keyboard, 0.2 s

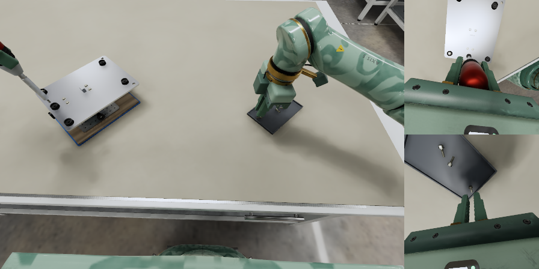R 161 411 322, -8 100 0, 7 0 -100, 11. L -371 227 306, 20 96 20, 69 0 -72, 36. Base. Camera 454, 0 86 51, 100 0 0

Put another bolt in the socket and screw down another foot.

R> a1 f8 s1 x2 L> d1 f6 x36
